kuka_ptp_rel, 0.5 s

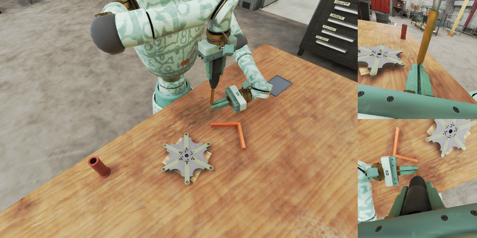R joints 117 32 -95 106 139 -109 122, 462 -117 295, 2 -1 -100, -25 -97 0, 35. L joints 51 -1 -41 52 137 -100 119, 464 -107 116, -42 -89 -18, -90 43 0, 3. Torso joints 294. Base. Camera 806 -522 712, -51 34 -79, 63 77 -7

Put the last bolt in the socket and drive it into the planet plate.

R: GRIP(25.2)
L: PTP_REL {A1 0.27, A2 0.48, A3 -0.16, A4 1.86, A5 0.13, A6 0.41, A7 1.56}
L: GRIP(0.0)
